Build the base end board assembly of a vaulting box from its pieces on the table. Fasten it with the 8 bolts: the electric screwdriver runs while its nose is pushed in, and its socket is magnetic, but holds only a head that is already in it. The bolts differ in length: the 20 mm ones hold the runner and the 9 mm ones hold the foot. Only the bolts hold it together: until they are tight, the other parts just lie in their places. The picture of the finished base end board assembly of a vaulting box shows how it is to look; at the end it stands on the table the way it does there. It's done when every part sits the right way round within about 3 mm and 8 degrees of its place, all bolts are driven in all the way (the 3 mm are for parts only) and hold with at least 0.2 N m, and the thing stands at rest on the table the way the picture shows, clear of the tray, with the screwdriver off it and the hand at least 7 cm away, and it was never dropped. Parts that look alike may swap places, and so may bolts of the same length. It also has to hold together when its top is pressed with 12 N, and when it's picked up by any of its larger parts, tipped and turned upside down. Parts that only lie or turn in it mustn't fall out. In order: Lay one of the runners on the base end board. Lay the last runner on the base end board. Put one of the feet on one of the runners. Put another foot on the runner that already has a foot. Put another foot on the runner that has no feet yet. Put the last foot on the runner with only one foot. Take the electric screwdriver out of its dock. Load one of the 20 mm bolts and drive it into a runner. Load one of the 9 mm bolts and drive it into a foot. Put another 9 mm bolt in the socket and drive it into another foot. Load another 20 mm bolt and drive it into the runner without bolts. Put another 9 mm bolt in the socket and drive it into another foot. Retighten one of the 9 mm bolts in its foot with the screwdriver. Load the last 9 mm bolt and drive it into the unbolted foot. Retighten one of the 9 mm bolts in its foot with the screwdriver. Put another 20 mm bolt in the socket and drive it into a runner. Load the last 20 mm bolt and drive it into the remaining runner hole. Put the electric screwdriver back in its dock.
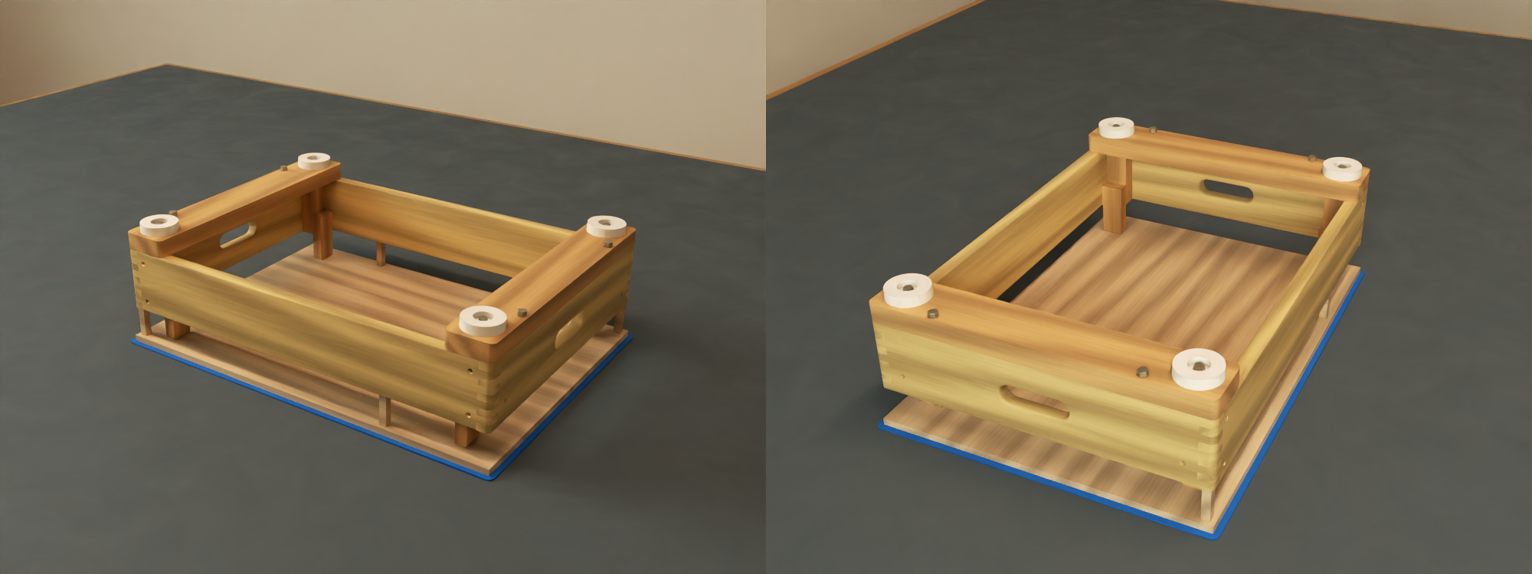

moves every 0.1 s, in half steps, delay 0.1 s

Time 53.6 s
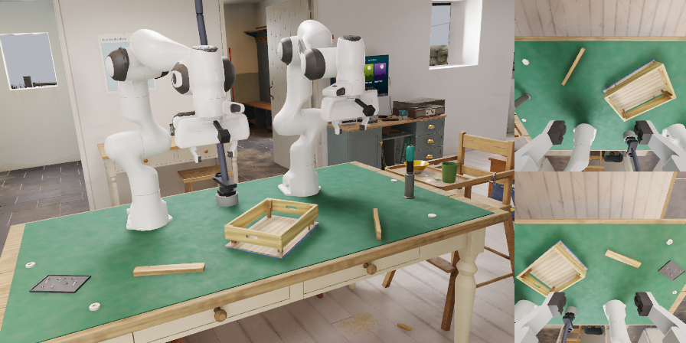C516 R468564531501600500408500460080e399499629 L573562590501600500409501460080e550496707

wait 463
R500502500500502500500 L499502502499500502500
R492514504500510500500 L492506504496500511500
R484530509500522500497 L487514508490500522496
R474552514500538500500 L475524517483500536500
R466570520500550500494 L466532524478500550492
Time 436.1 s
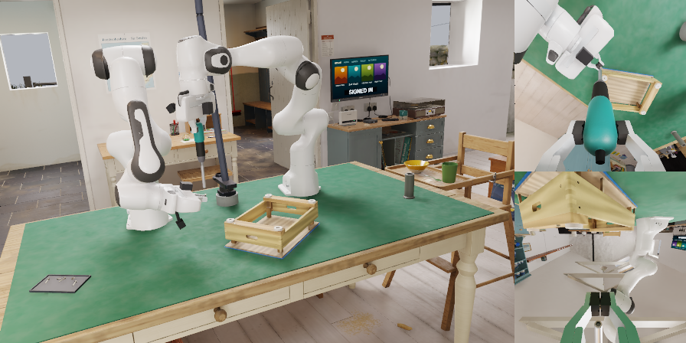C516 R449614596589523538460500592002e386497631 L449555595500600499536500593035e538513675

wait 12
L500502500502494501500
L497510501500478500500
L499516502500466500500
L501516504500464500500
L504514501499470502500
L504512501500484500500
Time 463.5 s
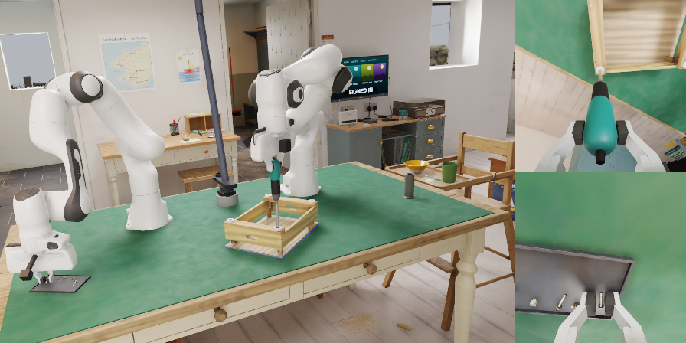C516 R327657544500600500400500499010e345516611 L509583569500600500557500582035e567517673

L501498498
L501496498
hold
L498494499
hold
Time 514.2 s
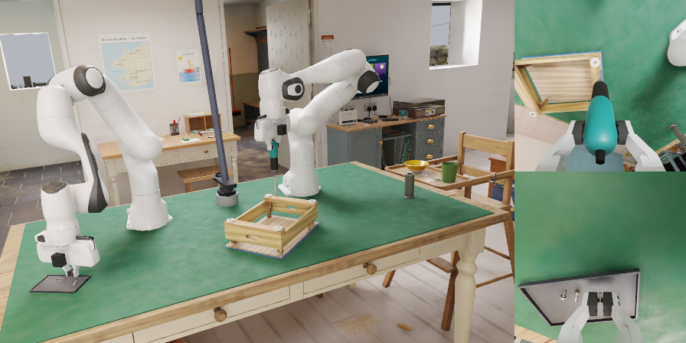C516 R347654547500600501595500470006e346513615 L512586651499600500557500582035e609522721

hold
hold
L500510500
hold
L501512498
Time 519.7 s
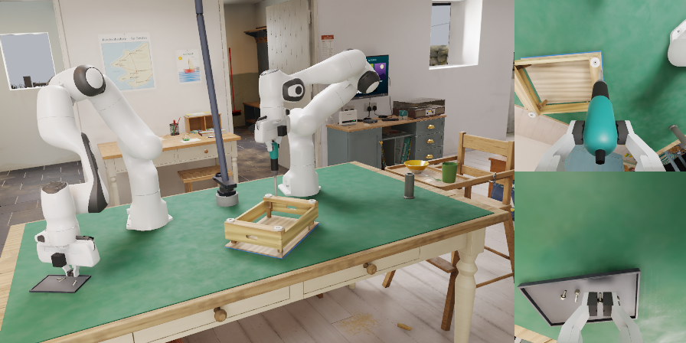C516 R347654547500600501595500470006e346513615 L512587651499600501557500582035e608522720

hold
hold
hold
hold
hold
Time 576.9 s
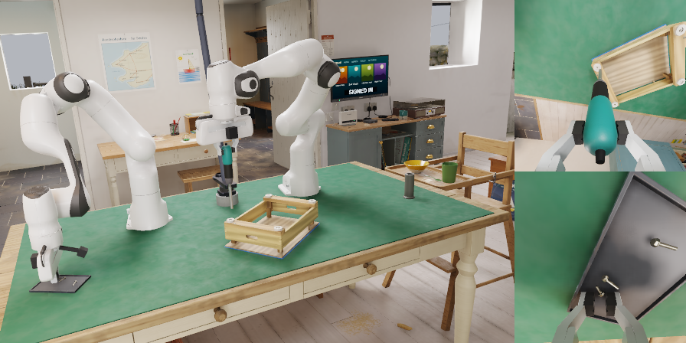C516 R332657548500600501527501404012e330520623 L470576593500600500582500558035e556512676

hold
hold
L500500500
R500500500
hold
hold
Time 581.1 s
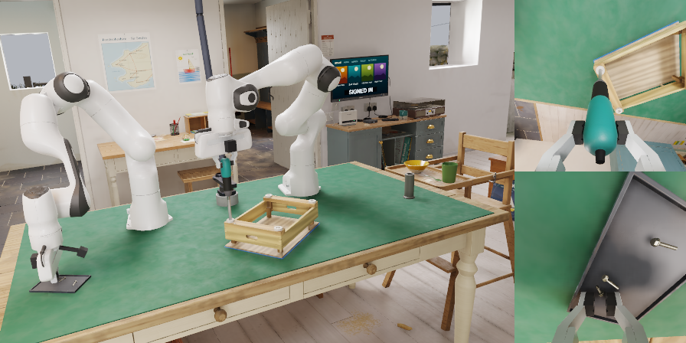C516 R332657548500600501527501404012e330520623 L469585593500600500582500558035e556515673

L502508501
L500510500
L500510500
hold
hold
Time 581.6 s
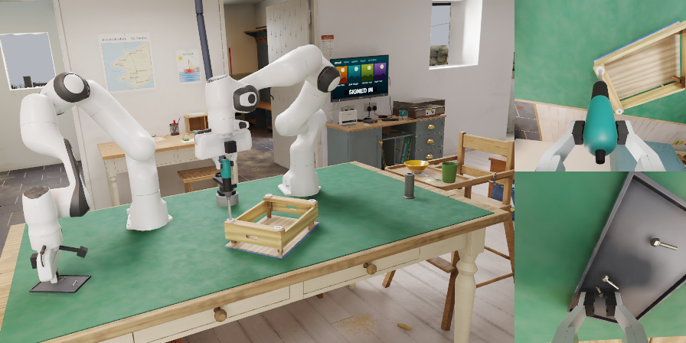C516 R332657548500600501527501404012e330520623 L469586593500600500582500558035e556515673

hold
hold
hold
hold
hold
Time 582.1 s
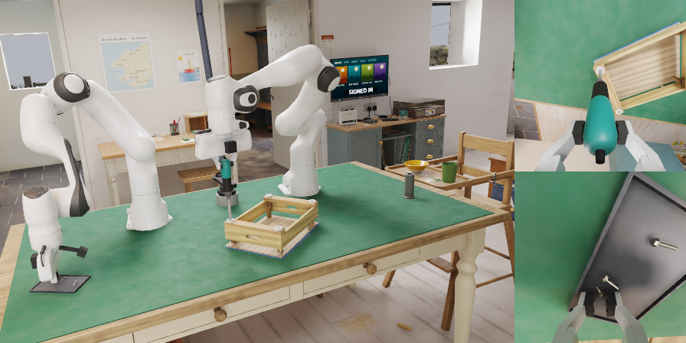C516 R332657548500600501527501404012e330520623 L469586593500600500581500558035e556515673

hold
hold
hold
hold
hold
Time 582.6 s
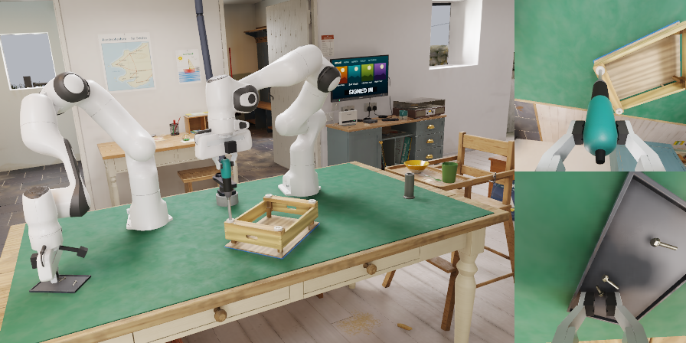C516 R332657548500600501527501404012e330520623 L469586593500600500581500558035e556515673

hold
hold
hold
hold
hold
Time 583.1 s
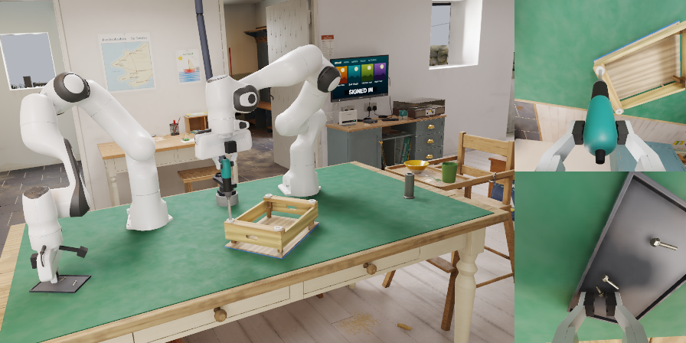C516 R332657548500600501527501404012e330520623 L469586593500600500582500558035e556515673

hold
hold
R500500500500500500488 L500504500
L500498500
L500494500
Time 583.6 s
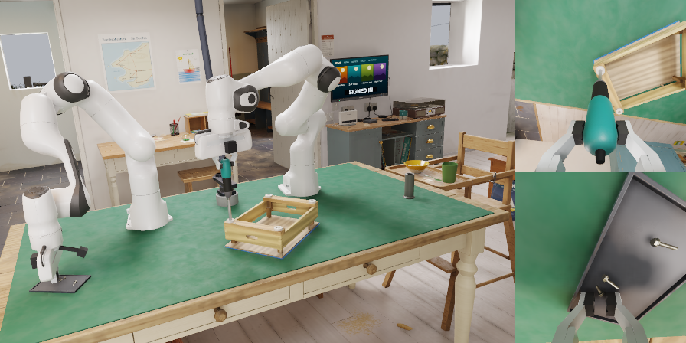C516 R332657548500600501527501404012e330520623 L469586593500600500581500558035e556515673

L500494500
L501494498
L500492500
L500482500
L498470499
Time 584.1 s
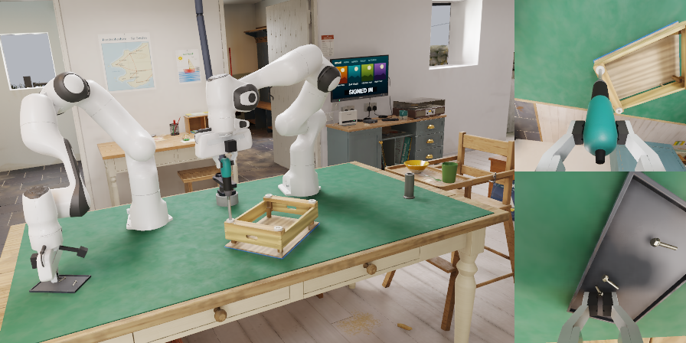C516 R332657548500600501527501404006e330520623 L469585593500600500582500558035e556514673

L500464500
R500498500 L502466501
R500494500 L502474501
R500490500
R500488500
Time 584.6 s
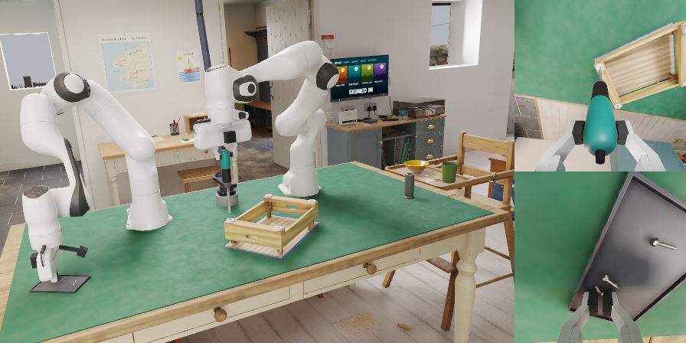C516 R332656548500600501527501404005e330519623 L469577593500600500582500558035e556513675

R500490500
R500492500 L498498499
hold
hold
hold
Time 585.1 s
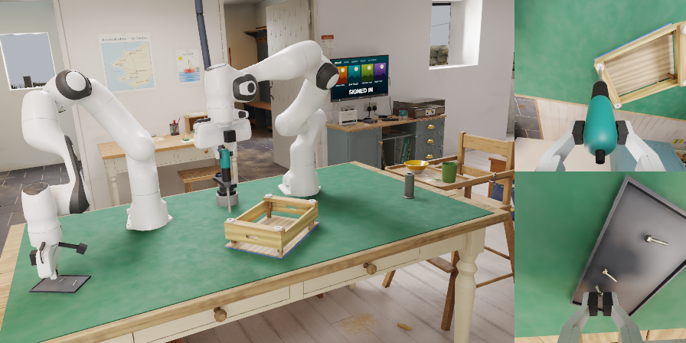C516 R332654548500600501527501404005e331518624 L469577593500600500582500558035e555513675

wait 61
R494498494
R484496484
R479496476
R476498471
R481504476
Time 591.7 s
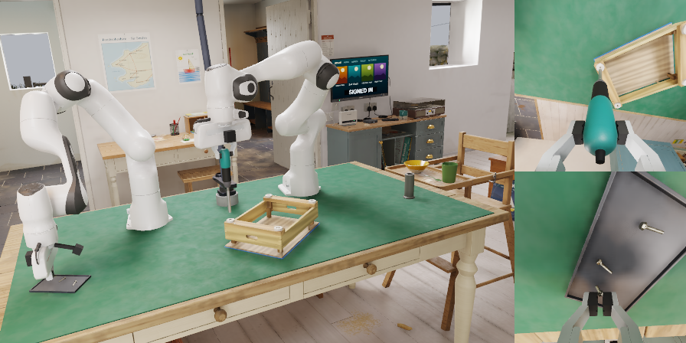C516 R329654544501600502527501404005e329520623 L469577593500600500582500558035e556513675

R488512487
R498514495
R501508498
R501504498
R500504500
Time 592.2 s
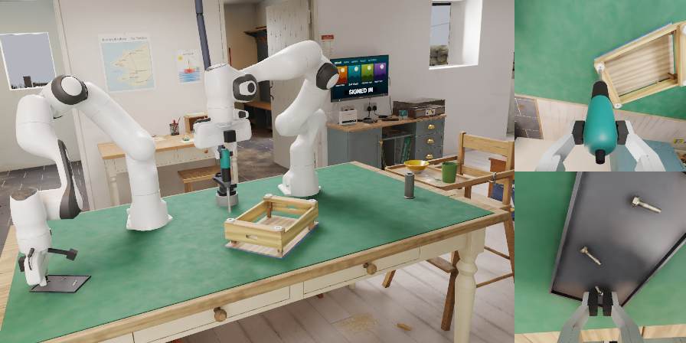C516 R327656541500600501527501404005e328523622 L469577593500600500582500558035e555513675

R502504501
R502504501500500500514
R500504500500500500508
hold
hold
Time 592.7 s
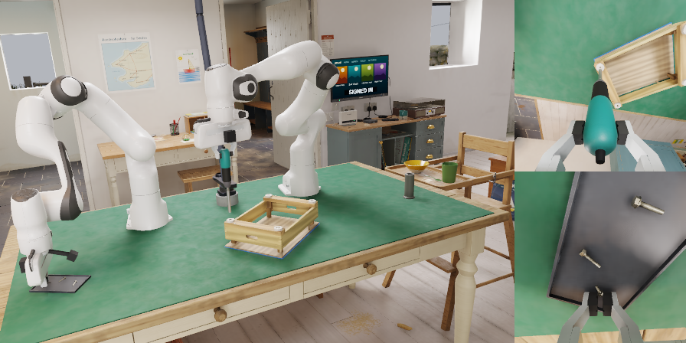C516 R327657541500600501527501404013e328523621 L469577593500600500582500558035e555513675

hold
R500492500
R502482501
R508482503e505490510
R519492507500500500496
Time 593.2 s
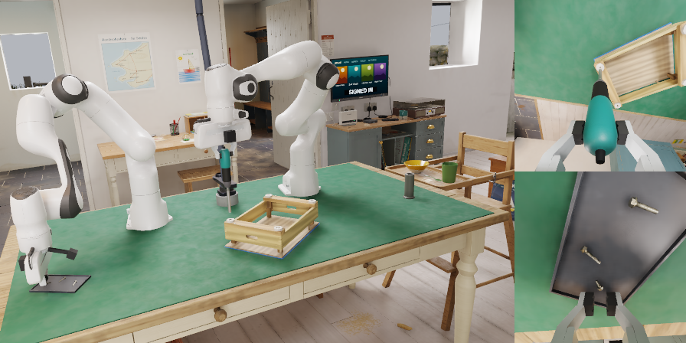C516 R328654542500600501527501404013e329522622 L469577593500600500582500558035e555513675

R523500508
R520502505
R511502504
hold
hold
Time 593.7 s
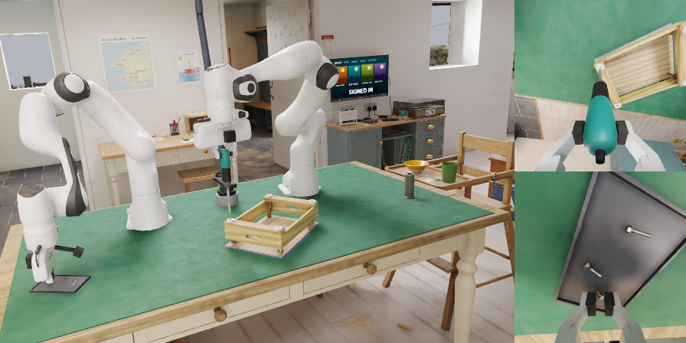C516 R332654543500600501527501404009e330521622 L469577593500600500582500558035e555513675

hold
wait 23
R500498500500492500500
R499494502500476500500
R499492504500460500500
R499492504500450500500
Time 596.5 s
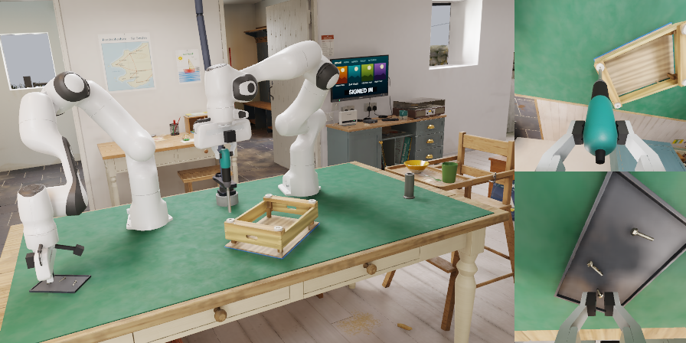C516 R331653543500600501542501409009e329520623 L469577593500600500582500558035e555513675

R501498504500456500500
R501508504500476500500
R502512501500492500500
R502508501
R500502500
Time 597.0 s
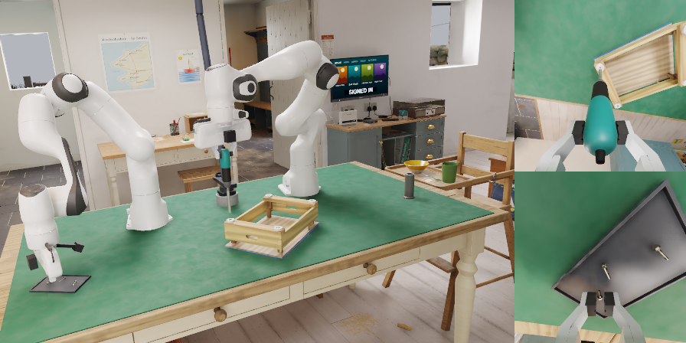C516 R332654544500600501561501421009e328521624 L469577593500600500582500558035e555513675

hold
hold
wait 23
R498502499500494500500
R497506501499484497500
R497508501499482497500e484512509
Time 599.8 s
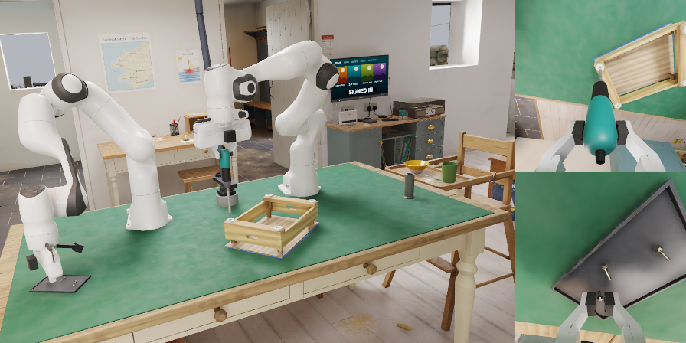C516 R331655544500600501565501424009e327522624 L469577593500600500582500558035e555513675

R499506502
R502504501
R500504500
R500506500 L500498500
R500506500
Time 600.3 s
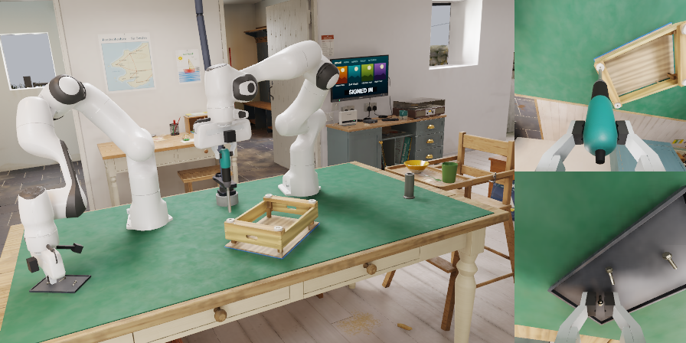C516 R331657544501600501568500427009e325524624 L469577593500600500582500558035e555513675

R500506500
hold
hold
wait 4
R500500500500498500500
hold
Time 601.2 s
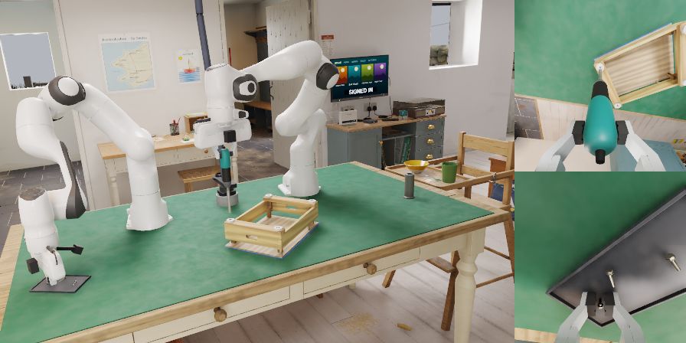C516 R331657544500600501568500427009e325524624 L469577593500600500582500558035e556513675

hold
hold
R502500501
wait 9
R500498500
hold
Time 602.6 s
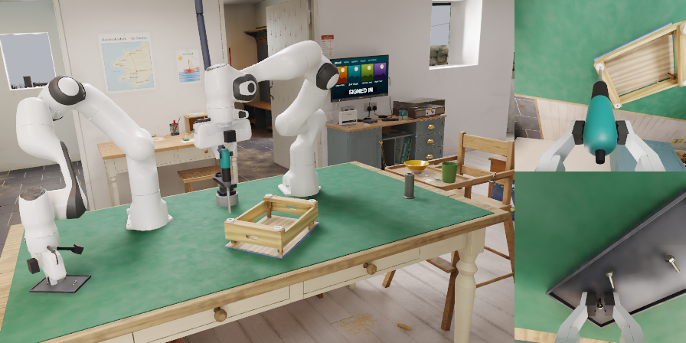C516 R332657544501600501568500427009e325524624 L469577593500600500582500558035e556513675

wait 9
R500500500500500500491
hold
hold
hold
hold
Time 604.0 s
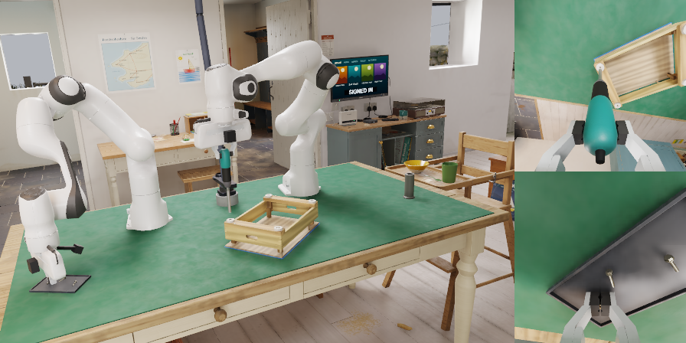C516 R331657544500600501568500427002e325524624 L469577593500600500582500558035e556513675

hold
R499498497
R499496497
R498492499
R500486500
R500480500
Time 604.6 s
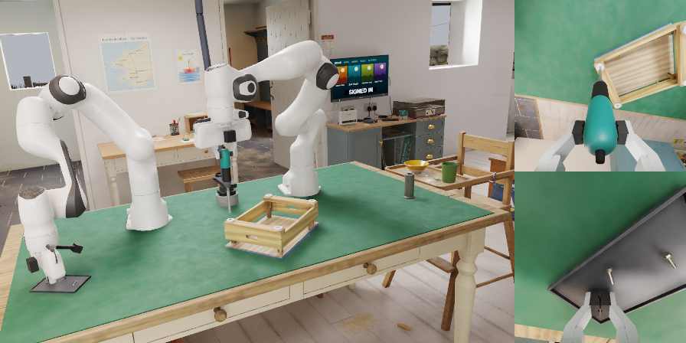C516 R331655544501600501568500427002e326523625 L469577593500600500582500558035e556513675

R499476502
R499480502
R500488500
hold
hold
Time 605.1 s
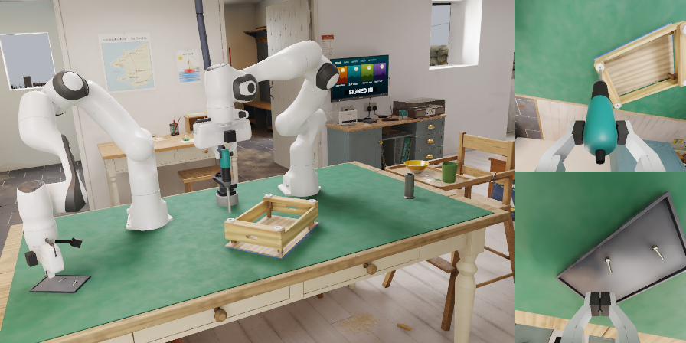C516 R331651544500600501568500427002e327520627 L469577593500600500582500558035e556513675

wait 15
R502486501500502500500 L497486501500498500500
R504468501501504498500 L492468504500494500500
R522456510503518492500 L473446505500478500500
R546456525509540486500 L452434504498462499500
R565464531515558482500 L434426506498452499500
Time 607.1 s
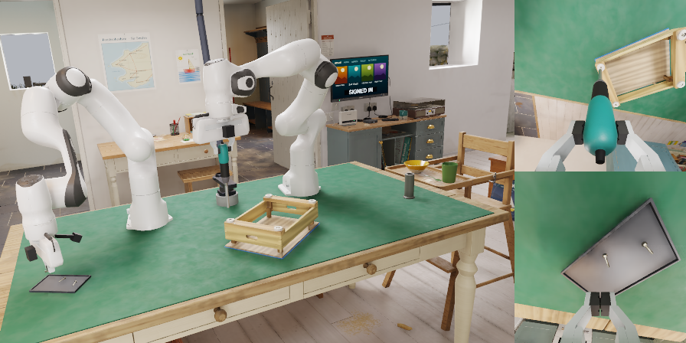C516 R334645546504600502561499420002e332514631 L466570593500600500574500567035e551511676

R573472534520568479500e521476520 L432424508498448499500
R577478534523572476500 L435430509500450500500
R581478535527572478500 L445440506498458499500
R582476533530570481500 L463472504498472499500
R580474532534568482500 L480502502499488502500
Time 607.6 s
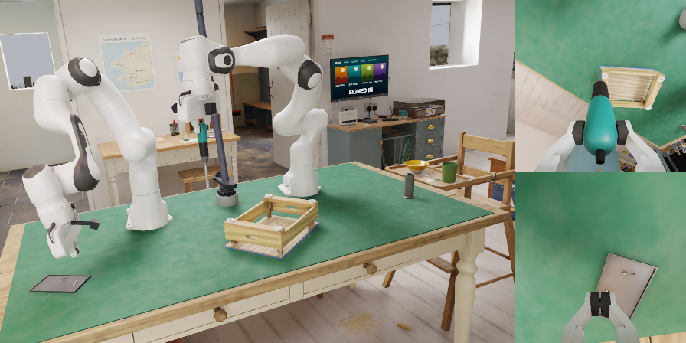C516 R354638555526596511502511401002e339508635 L450553595501600500539500592035e537513675

R580472532538568484500 L496516499499496502500
R580474532539566484500
R580476532543564486500 L499498502
R580478532545564486500
R578478532549562488500e514492503 L500498500
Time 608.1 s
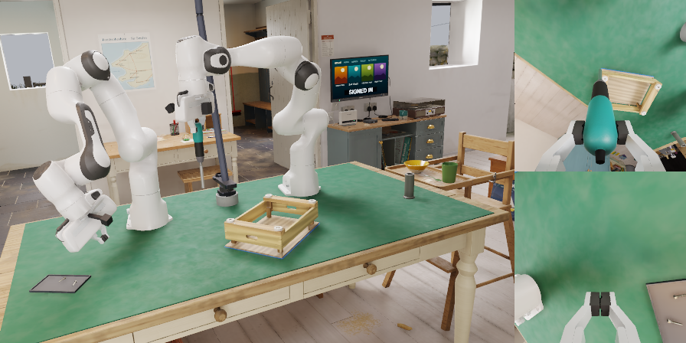C516 R375631563548585521449546427002e346503637 L448555595500600499536501593035e537513675

R575478535553558489500
R575476535556556490500
R578472532558554493500
R582472531560550493500
R581474535561548494500
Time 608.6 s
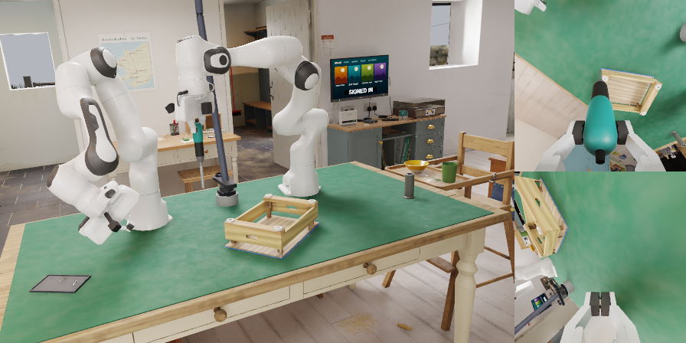C516 R396625572567569529430571491002e352501636 L448555595500600499536501593035e537513675

R580476537565546495500e512496496
R578474536566542498500
R580474537568538499500
R580478537570536499500
R581476535573532498500
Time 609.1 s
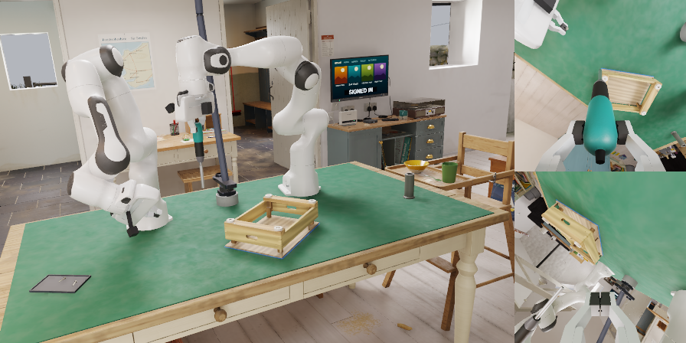C516 R417618581580548535441556559002e357500634 L448555595500600499536501593035e537513675

R580472532573528498500
R582474533570524499500e491510478
R587478537563520501500
R580490537547512500500
R570500531525506500500
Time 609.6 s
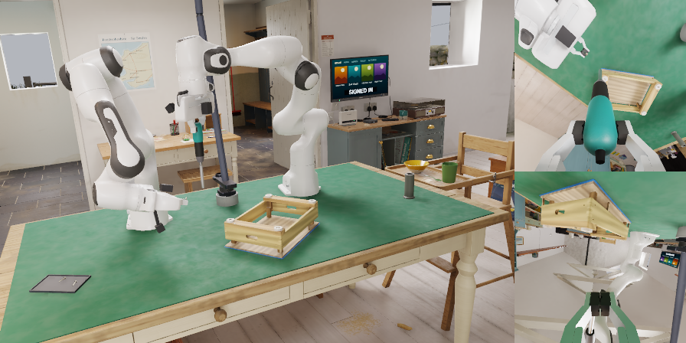C516 R438613590589526538459507591002e357502628 L448555595500600499536501593035e537513675

R551504522511504500500
R537504515
R520502509
R509500505
hold
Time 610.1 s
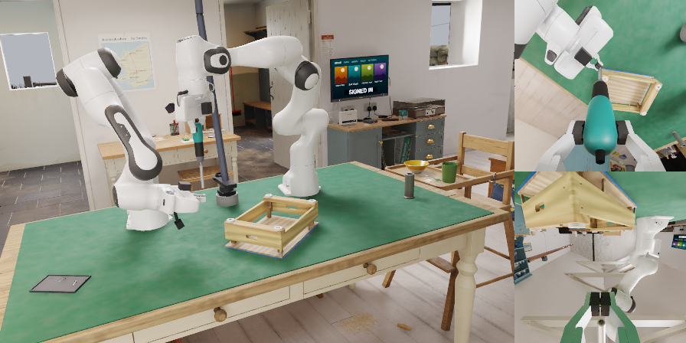C516 R449613595589523538461500592002e357503624 L448555595500600499536501593035e537513675

hold
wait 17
L500506500500494500500
L502516501500484500500
L504522501500480500500
L504518501500486500500e508502496
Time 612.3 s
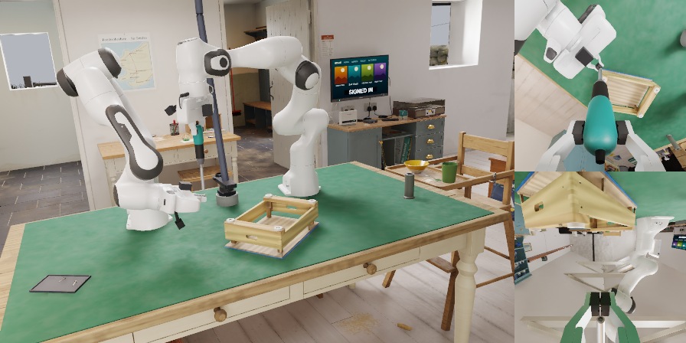C516 R449613595589523538461500592002e357503624 L449558595500600499527501596035e538512675

L501512503500494500500
L499508502
hold
hold
hold
hold
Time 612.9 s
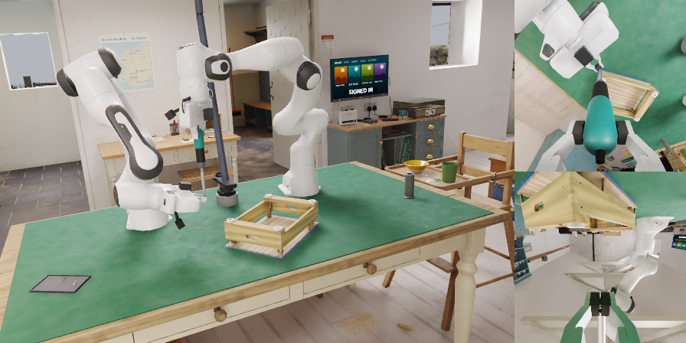C516 R449613595589523538461500592002e357503624 L449560596500600499525501597035e539513675

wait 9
L503500499
L503502499500506500500
L501502498500520500500
L498502499500532500500
L500500500500534500500
L500500500500534500500
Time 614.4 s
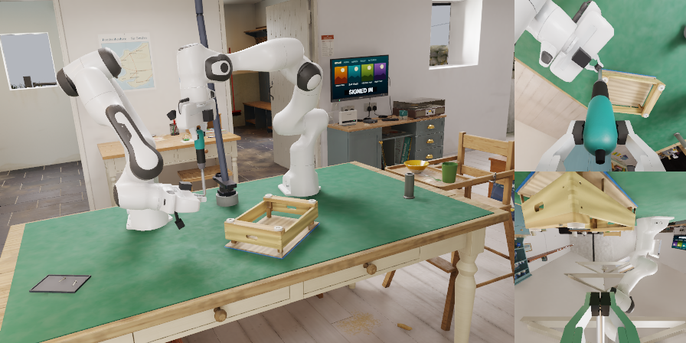C516 R449613595589523538461500592002e357503624 L449561595500600499543500590035e539513674

L501500498500534500500
L501500498500534500500
L500498500500534500500
L500498500500528500500
L500498500500514500500
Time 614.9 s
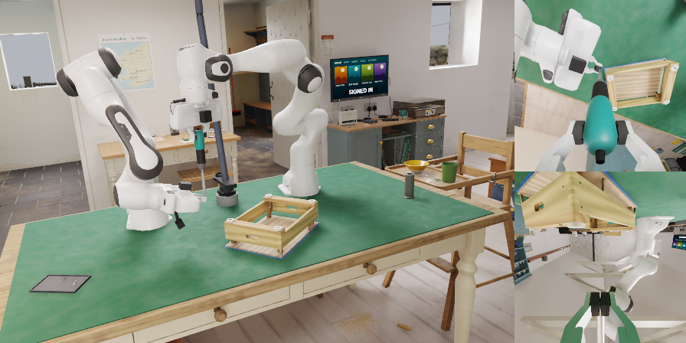C516 R449613595590523538461500592002e357503624 L449561595500600499568500573035e540515672

hold
hold
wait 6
L500498500500502500500
hold
hold
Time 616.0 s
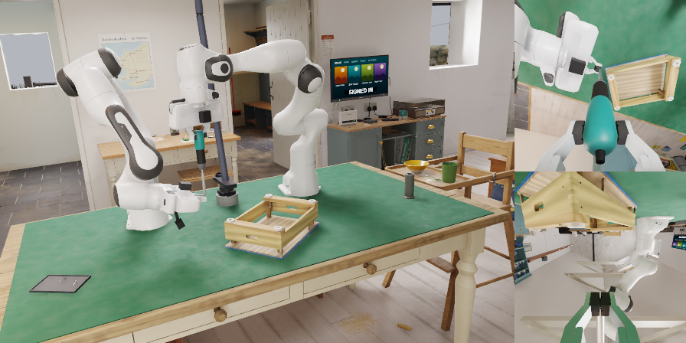C516 R449613595590523538461500592002e357503624 L449561595500600500570500572035e540515672

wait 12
R500500500500500500515
hold
hold
hold
hold
hold
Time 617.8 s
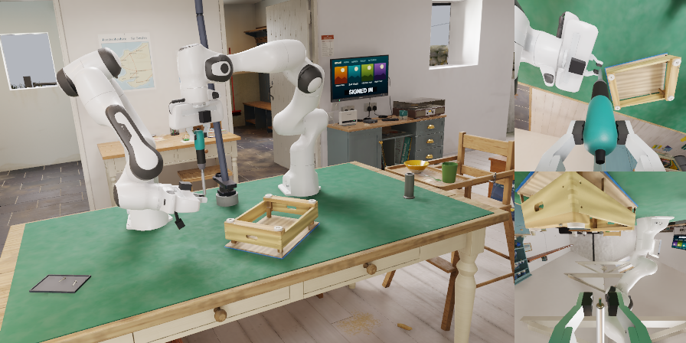C516 R449613595589523538461500592017e357503624 L449561595500600500570500572035e540515672

R497500497 L502498501
R484498490 L511492504
R465494484498498499500 L526488509
R444490472495498502500e498488529 L551494518
R426494463487498506503 L572504525e559464544
R416506456477496511500 L587510531
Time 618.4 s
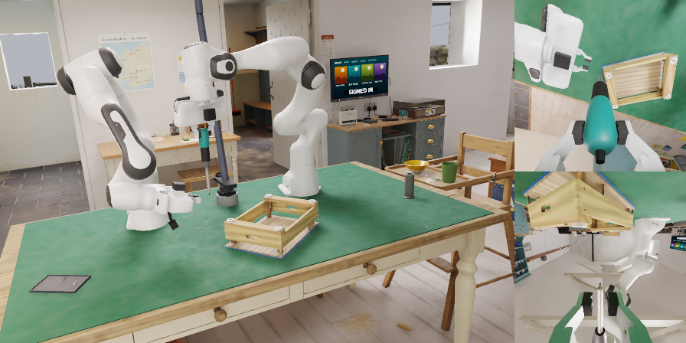C516 R440612590589525538460502592017e357501629 L457560598500600499570501572035e548509679

R411518452469492517496 L594514533
R410526447460488522500 L599516533e560470566
R411532445457484525494 L601516531
R413534446457482525500 L601512533
R415532447457482525500 L597510536
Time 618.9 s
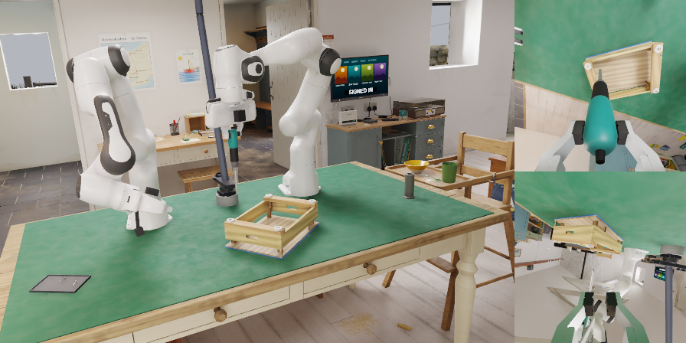C516 R417618577579551534449523583014e363498633 L482564606500600499570501571035e566502695

R412532448458480528500 L596506534
R410534447460478528500 L597506532
R409532445462476529500e482506491 L598508535
R411530445463474532503 L599510537
R411528445463472532500 L599512537
